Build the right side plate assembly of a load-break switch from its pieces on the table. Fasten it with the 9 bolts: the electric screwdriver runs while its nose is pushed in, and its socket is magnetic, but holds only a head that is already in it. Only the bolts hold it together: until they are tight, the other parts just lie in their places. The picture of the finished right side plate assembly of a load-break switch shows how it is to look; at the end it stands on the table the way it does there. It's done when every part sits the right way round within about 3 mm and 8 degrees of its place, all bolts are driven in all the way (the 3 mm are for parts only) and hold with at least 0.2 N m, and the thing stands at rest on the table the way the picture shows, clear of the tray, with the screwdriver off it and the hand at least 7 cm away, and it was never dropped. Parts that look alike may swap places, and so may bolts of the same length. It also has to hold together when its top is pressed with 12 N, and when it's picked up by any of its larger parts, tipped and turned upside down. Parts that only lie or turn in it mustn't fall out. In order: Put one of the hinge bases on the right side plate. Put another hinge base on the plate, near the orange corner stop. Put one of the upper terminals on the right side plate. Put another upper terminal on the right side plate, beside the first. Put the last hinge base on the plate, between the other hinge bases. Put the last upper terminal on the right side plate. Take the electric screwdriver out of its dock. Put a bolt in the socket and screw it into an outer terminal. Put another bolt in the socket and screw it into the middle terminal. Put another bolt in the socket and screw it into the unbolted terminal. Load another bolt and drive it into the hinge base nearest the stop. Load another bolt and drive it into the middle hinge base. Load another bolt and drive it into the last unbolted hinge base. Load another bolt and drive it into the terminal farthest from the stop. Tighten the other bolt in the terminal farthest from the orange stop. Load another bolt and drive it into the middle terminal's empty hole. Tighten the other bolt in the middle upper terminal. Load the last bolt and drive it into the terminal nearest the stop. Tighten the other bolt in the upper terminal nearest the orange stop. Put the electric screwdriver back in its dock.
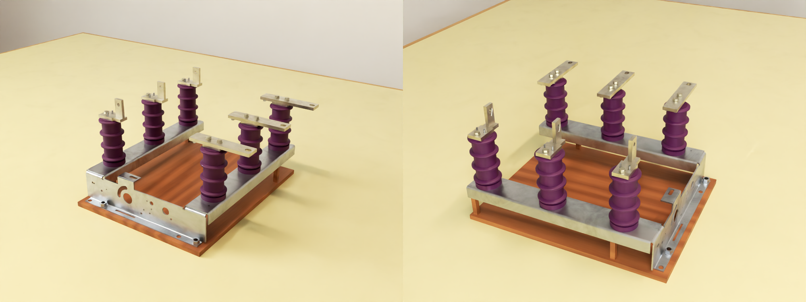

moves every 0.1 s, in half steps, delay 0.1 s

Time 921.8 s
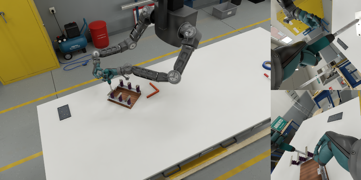C546 R403787574571538441430532436000t518539606i519550607m507544570r490541562e463765664 L411760536429512431569492428000t536438603i520465571m505466570r491469566e546752522

hold
hold
hold
hold
Lm500489487
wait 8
Lm499489487
hold
hold
hold
hold
Lm500489487
hold
hold
hold
hold
hold
Lm501489487
hold
hold
hold
hold
hold
hold
hold
Lm500489487
hold
L502500500
L504500499i501491486
L503500497
L503500497
L503500497
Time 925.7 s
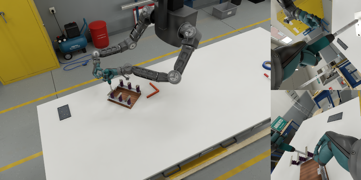C546 R403787574571538441430532436000t518539606i519550607m507544570r490541562e463765664 L411760535429512431569493428000t536438603i519465571m506466570r491469566e547752522

hold
Lm499489487
hold
hold
hold
hold
hold
Lm500489487
Li502491486
Lr500490487
hold
hold
hold
Lm500489487
Lr499490487
hold
hold
hold
hold
hold
Lm501489487
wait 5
Lm500489487
hold
hold
hold
Lm499489487
hold
hold
hold
hold
Li501491486
hold
L498500500
L496500501
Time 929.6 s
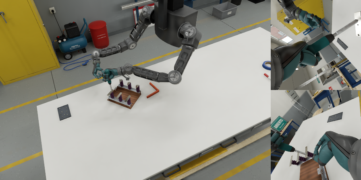C546 R403787574571538441430532436000t518539606i519550607m507544570r490541562e463765664 L412760535429512431569493428000t536438603i519465571m505466570r491469566e547752522

hold
L498502500m500489486
L500504500
L500504498
L500506498m501489487
L500508500
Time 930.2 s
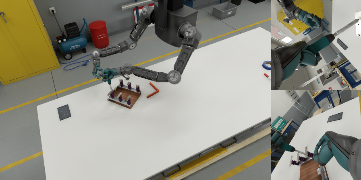C546 R403787574571538441430532436000t518539606i519550607m507544570r490541562e463765664 L411760535429512431569493428000t536438603i519465571m505466570r491469566e546752522

hold
L502508500
hold
hold
hold
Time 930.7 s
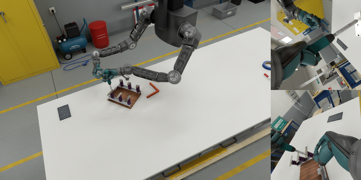C546 R402787574571538441430532436000t518539606i519550607m507544570r490541562e463765664 L411761535429513431569493428000t536438603i519465571m506466570r491469566e546752522

Li502491486m500489487
hold
hold
hold
hold
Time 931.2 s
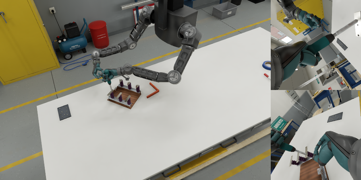C546 R402787574571538441430532436000t518539606i519550607m507544570r490541562e463765664 L411761535429513431569493428000t536438603i520465571m506466570r491469566e546752522

Lr499490488
hold
hold
hold
hold
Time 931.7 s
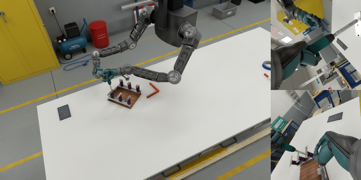C546 R402787574571538441430532436000t518539606i519550607m507544570r490541562e463765664 L411761535429513431569493428000t536438603i520465571m506466570r491469566e546752522

hold
Lr499490487
hold
hold
hold
hold
Lm499489487
hold
hold
hold
Lm500489487
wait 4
Lm501489487
hold
hold
hold
L502504501
L502502501
L502500501
L503500503
L503500503m500489487
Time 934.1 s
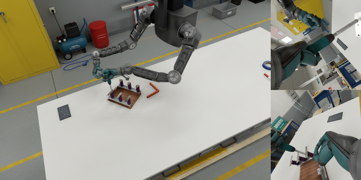C546 R403787574571538441430532436000t518539606i519550607m507544570r490541562e463765664 L411761535429512431569493428000t536438603i520465571m506466570r491469566e546752522

hold
hold
L500498502r500490487
hold
L500496500
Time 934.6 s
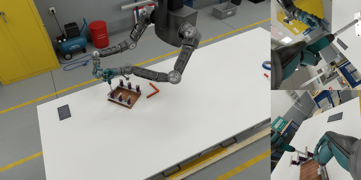C546 R403787574571538441430532436000t518539606i519550607m507544570r490541562e463765664 L411761536429512431569493428000t536438603i520465571m506466570r491469566e547752522

L500496500
L500494500
L500492500
hold
Li501490487r499490487
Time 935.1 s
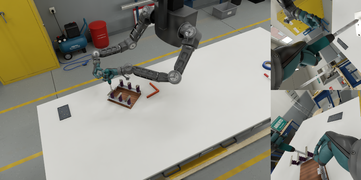C546 R403787574571538441430533436000t518539606i519550607m507544570r490541562e463765664 L411760536429511431569493428000t536438603i520465571m506466570r491469566e547752522

Lm499489487
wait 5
Lm500489487
Li502491486
L500496500
L500494500500500500500
L500486500
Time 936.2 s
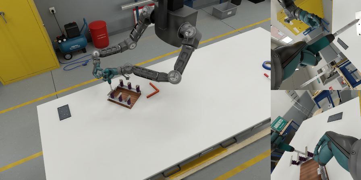C546 R403787574571538441430533436000t518539606i519550607m507544570r490541562e463765664 L411759536429511431569493428000t536438603i520465571m505466571r491469566e547752521

L500476500500500500500
L500468498
L500464498500500500500
L500468500
L499476502m501489487
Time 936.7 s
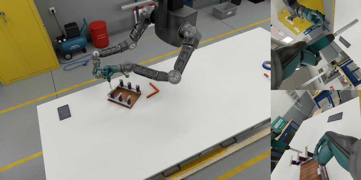C546 R403787574571538441430532436000t518539606i519550607m507544570r490541562e463765664 L412752535428510431569493428000t536438603i520465571m505466571r491469566e546749519

L498486500
hold
hold
hold
Lm500489487
L500498500
hold
Lr499490487
hold
hold
Lm499489487
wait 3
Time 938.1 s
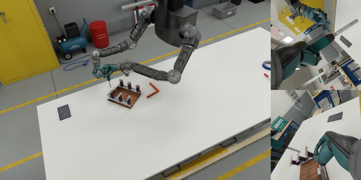C546 R403787574571538441430533436000t518539606i519550607m507544570r490541562e463765664 L411750536428510431569493428000t536438603i519465571m506466571r491469566e545748518

hold
Lm500489487
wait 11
Lm501489487
hold
Li501491486
hold
Lm500489487
hold
hold
hold
hold
hold
hold
Lr499490488
hold
Lm499489487
hold
Li502491486
hold
hold
hold
Lm500489487r499490487
hold
hold
hold
hold
hold
hold
hold
Lm501489487
hold
hold
hold
hold
hold
hold
Lm500489487
hold
Li501491486
hold
hold
Lm499489486
hold
hold
hold
hold
hold
Li502491486m500489487r500490487
hold
hold
hold
hold
Lr499490487
hold
hold
Lm501489487
hold
hold
hold
hold
hold
Lm500489487
hold
hold
R499500502
Lm499489487 B500500501
R499500504 B500500502
R497500505500502500500 Li501491486 B500500503
R498500507 B500500504
R496498509500502500500 B500500504
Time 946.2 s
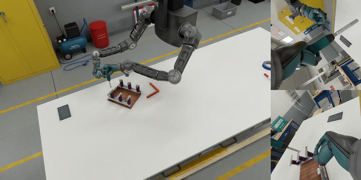C546 R403787574571538441430533436000t518539606i519550607m507544570r490541562e463766664 L412750535429510430569493428000t536438603i520465571m505466571r491469566e546748518

R495498512500502500500 B500500505
R495500514500502500500 B500499506
R495500514500502500500 B500499507
R494500516500504500500 B500500508
R494500518500504500500 Lm500489487 B500500509
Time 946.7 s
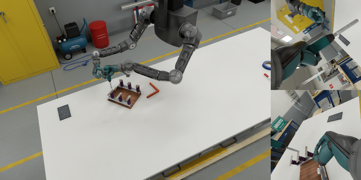C546 R402787574571538441430533436000t518539606i519550607m507544570r490541562e462766665 L414750532430510429571493430000t536438603i519465571m505466571r491469566e548748518

R494500518500504500500 B500500509
R491500521500504500500 Li502491486r499490486 B500500510
R492500525500504500500 B500499511
R494500524500504500500 B500499512
R492500527500506500500 Lm501489487 B500500512
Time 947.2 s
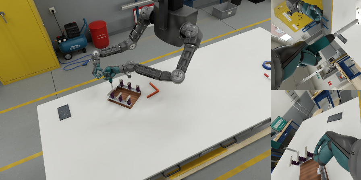C546 R402787574571538441430533436000t518539606i519550607m507544570r490541562e462767665 L417750527433510426573493432000t536438603i520465571m505466570r491470565e552748518

R490500527500506500500 B500500513
R490500527500504500500 Lr499490487 B500499514
R489498530500506500500 B499499515
R488498534500506500500 B499500515
R492502535500506500500 B500499516
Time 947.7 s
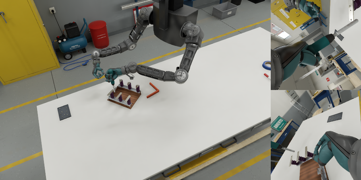C546 R402787574571538441430532437000t518539606i519550607m507544570r490541562e462769666 L423749520437510423577493436000t536438603i520465571m506466570r491470565e558748519

R487500532500506500500 Lm500489487 B500499516
R486498534500508500500 B500499517
R489500538500508500500 B500500518
R489502538500508500500 B500500519
R487500538500506500500 B500499519
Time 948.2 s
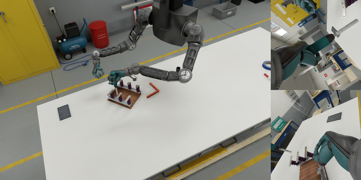C546 R402787574571538441430533437000t518539606i519550607m507544570r490541562e462770667 L430750513442510419580493441000t536438603i520465571m506466570r491470565e565748519

R485498541500506500500 Lm499489487 B499499519
R486500543500508500500 B499499520
R488502544500510498500 B500499521
R486500543500508500500 B500499521
R484498543500508500500 B500499521
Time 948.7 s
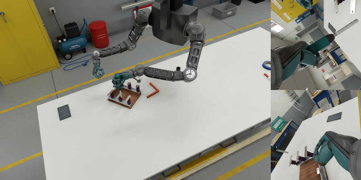C546 R402787575571538440430533437000t518539606i519550607m507544570r490541562e461771668 L439750504448510415585493447000t536438603i520465571m505466570r491470565e573748521

R485500547500508500500 Li501491486 B499499522
R485502547500508500500 B499500523
R485500547500510500500 B500499523
R482498546498510500500 Lm500489487 B500499523
R481498548500510500500 B499499523
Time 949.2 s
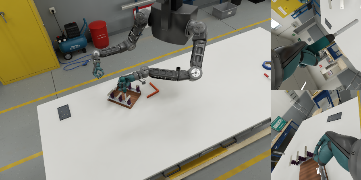C546 R402787575571538441430533437000t518539606i519550607m507544570r490541562e460771668 L450750495455510411589493455000t536438603i519465571m505466570r491470565e582748523

R486502551500508500500 B499499523
R486502551500508500500 B500499524
R483498549500510500500 Lr499490488 B500499525
R481498548500510500500 B499499525
R484502551500510500500 Li502491486m501489487 B499499524
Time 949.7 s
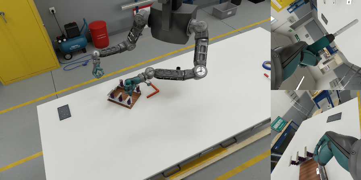C546 R402787575571538440430532437000t518539606i519550607m507544570r490541562e460771669 L462750487464510407593493463000t536438603i519465571m505466570r491470565e591748527

R484500553500510500500 B499499524
R483498549500510500500 B499499525
R483500549500510500500 B500499526
R482500552500510500500 B500500525
R482500552500510500500 B499500525
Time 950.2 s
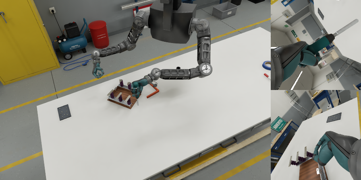C546 R402787575571538440429533437000t518539606i519550607m507544570r490541562e460771668 L476750480473510404596493472000t536438603i520465571m506466571r491469566e600748532

R484502553500510498500 B499499525
R482500552500510498500 B499499526
R479498550500510500500 Lm500489486 B499499525
R484500551500510500500 Lr500490487 B499499525
R484500551500510500500 B499499525
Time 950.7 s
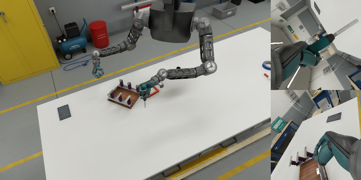C546 R402787575571538440429533437000t518539606i519550607m507544570r490541562e461771667 L491750473482510402598493481000t536438603i520465571m506466570r491469566e609748537

R484500551500510500500 B499499525
R481500550500510500500 Lm499489487 B499499525
R483500549500510500500 B499500525
R484500551500508500500 B499500524
R486502551500508500500 B500499524
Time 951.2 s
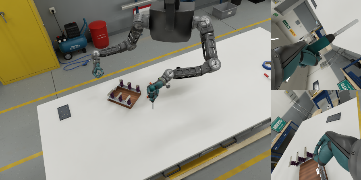C546 R402787575570538440429533437000t518539606i519550607m507544570r490541562e462770666 L506750469491510401599493491000t536438603i520465571m505466570r491469566e618748544

R481500548500510500500 B500499524
R480498546500510500500 Lr499490487 B499500524
R485500549500510500500 B499500523
R485502549500508500500 Lm500489487 B499499523
R482500546500508500500 B499499523
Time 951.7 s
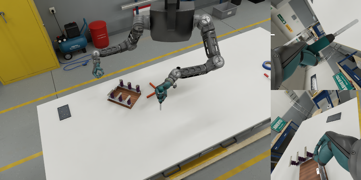C546 R402788575571538440429533437000t518539606i519550607m507544570r490541562e463769664 L521750466501510400600493500000t536438603i520465571m505466570r491469566e626748551

R482498544500510500500 B499499522
R486500545500510500500 B499500522
R486500543500508500500 B499500521
R486500543500508500500 B499499521
R483500541500508500500 B499499520
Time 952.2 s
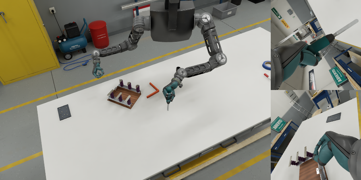C546 R402788575571538440429533437000t518539606i519550607m507544570r490541562e464768663 L535750464509510401599493508000t536438603i520465571m505466570r491469566e632748558

R485500541500508500500 Li501491486 B499500520
R487500540500508500500 B500500520
R489500538500506500500 B500499519
R484498535500506500500 B499500518
R484500537500508500500 B499500517
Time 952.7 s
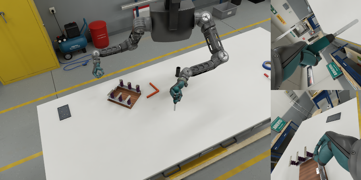C546 R402787575571538440429533437000t518539606i519550607m507544570r490541562e465767661 L547750464517510402598493516000t536438603i519465571m505466570r491469566e637748564

R491504537500508500500 B499499517
R489500531500506500500 B499500517
R487498530500506500500 Lm501489487 B500500516
R489500531500506500500 B500500515
R488500528500506500500 B499500514
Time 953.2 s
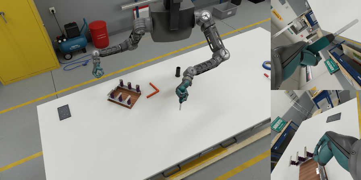C546 R402787575570538440429533437000t518539606i519550607m507544570r490541562e466766659 L558750464523510403597493522000t536438603i519465571m505466570r491469566e641748570

R491502529500506500500 B499500514
R490500527 B500500513
R491498523500504500500 Lm500489487 B500499512
R490498519500504500500 B499500511
R491500521500504500500 Lr499490487 B499500511
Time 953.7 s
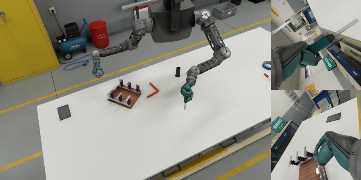C546 R402787575571538440429533437000t518539606i519550607m507544570r490541562e467765658 L567750465528510404596493527000t536438603i519465571m506466570r491469566e644748575

R496502524500504500500 B500500510
R492500516500504500500 Li502491486 B500500509
R493500514500504500500 B500500508
R493500514 B500500507
R496500516500502500500 B500500507
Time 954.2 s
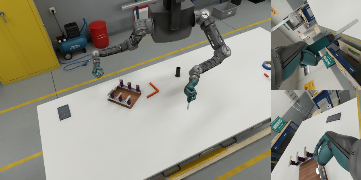C546 R401787575570538440429533437000t518539606i519550607m507544570r490541562e467764657 L573750466531510406595493531000t536438603i520465571m506466570r491469566e646748579

R497500511500502498500 Lm499489487 B499500506
R498500509500502498500 B499500505
R496500509500502500500 B500500504
B500500503
R499500502 B500500502
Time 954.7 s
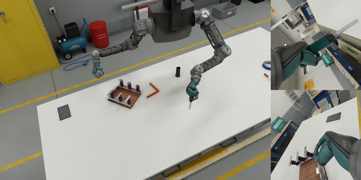C546 R402787576571538440429533437000t518539606i519550607m507544570r490541562e467763656 L576750467533510406594493533000t536438603i520465571m505466570r491469566e648748581

B500500502
R499500502500502500500
hold
Lm500489487
hold
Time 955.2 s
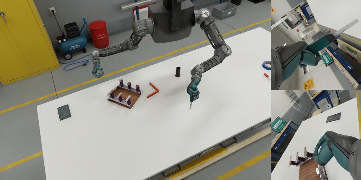C546 R402787575570538440429533438000t518539606i519550607m507544570r490541562e468763656 L577750467534510406594493533000t536438603i520465571m505466570r491469566e648748582

hold
hold
hold
hold
hold
hold
hold
Lm501489487
hold
hold
hold
hold
hold
Lm500489487
hold
hold
hold
hold
Li501491486m499489487
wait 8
Lm500488487
hold
hold
hold
hold
Lm501489487
hold
hold
hold
hold
hold
Lm500489487
hold
hold
hold
Li502491486
hold
hold
Lm499489487
hold
hold
R500500498i500499500 L500496500
R498504490502500500500t500491510i498509510m500500501r500499501 L500486500
R492510477504500499500t499470519i495534519m500500502r500499503 L500472500m500489487
R484518461508502500500t498456516i494551514r500499504 L500452498
R478524446513502501500t500460507i498540505m500500502 L500430498
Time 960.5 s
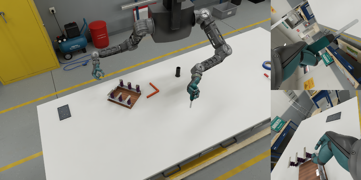C546 R400789572571539441429534438022t518521621i515573624m507544571r490540564e466764655 L577746467534510406594493533000t536438603i520465571m505466571r491469566e648747581

R471528431516502500500t498476499m500500503 L500412498
R466530422521504501500i502507498 L500400498
R461526417522506505500 L500394498
R459520417522506507500 L500396500
R453512419523508509500 L500408500
